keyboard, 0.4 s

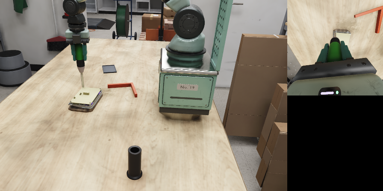R -279 375 1047, 0 100 0, 99 0 11, 36. Camera 563, 1 47 88, 100 -3 0

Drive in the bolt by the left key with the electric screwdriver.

> a1 f8 x10
